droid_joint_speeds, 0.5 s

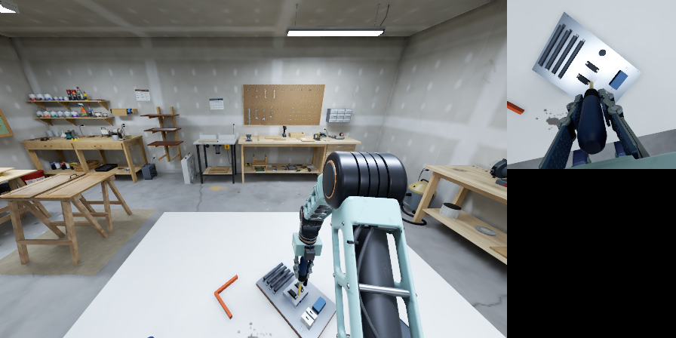R joints 8 33 0 108 0 38 -8, 496 -64 201, 0 0 -100, 0 -100 0, 29. Torso joints 436. Base. Camera 13 135 851, 93 0 -37, 0 -100 0

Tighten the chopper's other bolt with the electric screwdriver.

[0.00, 0.01, 0.00, 0.00, 0.00, -0.01, 0.00, 0.89, 0.000, 0.000, 0.000, 0.000]
